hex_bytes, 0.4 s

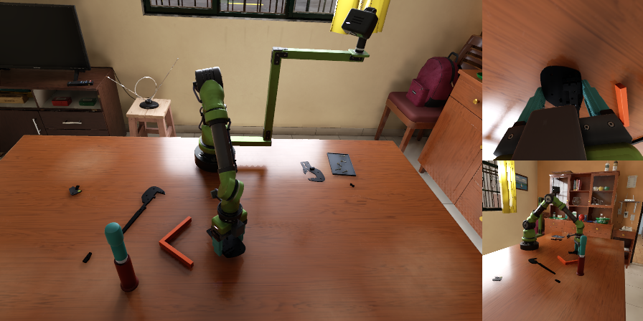R 0 763 582, 0 100 0, -74 0 -67, 72. Camera 797, 3 61 79, 100 -5 0

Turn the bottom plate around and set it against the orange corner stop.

77779F7FA8057F320D562
